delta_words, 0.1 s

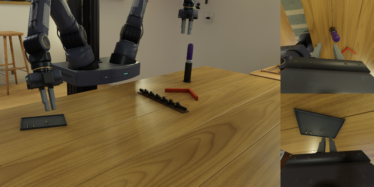R -295 339 874, 26 91 -32, 78 0 63, 11. L 266 114 1565, -1 100 0, 59 1 -81, 38. Base. Camera 397, 1 30 95, 100 -5 0

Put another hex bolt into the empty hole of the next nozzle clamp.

R left 31 down 8 near 18 tipnear 3 cw 6 tipright 2 L right 0 B500500500
